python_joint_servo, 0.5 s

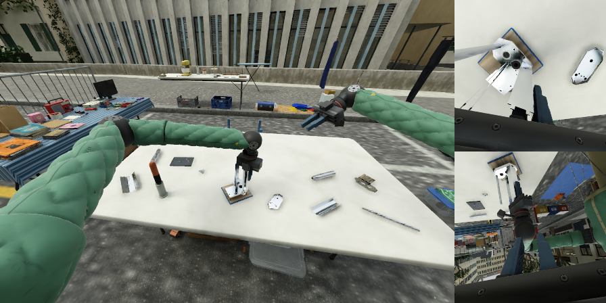R joints 87 54 -78 91 -34 85 104, 773 -236 396, -37 78 -50, -91 -42 0, 22. L joints 89 28 -98 106 -93 82 56, 709 -12 136, -1 0 -100, -38 -93 0, 8. Torso joints 646. Base. Camera 153 9 664, 82 12 -56, 14 -99 0
right.servo_j([1.523, 0.940, -1.362, 1.582, -0.586, 1.486, 1.813])
right.gripper.move(0.022)
left.servo_j([1.557, 0.493, -1.715, 1.855, -1.618, 1.431, 0.978])
left.gripper.move(0.008)
torso.move(0.646)
base.move(0.000, 0.000, 0.000)

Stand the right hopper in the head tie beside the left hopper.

right.servo_j([1.513, 0.943, -1.365, 1.585, -0.591, 1.479, 1.803])
left.servo_j([1.597, 0.502, -1.677, 1.868, -1.570, 1.477, 0.976])
left.gripper.move(0.009)
torso.move(0.656)
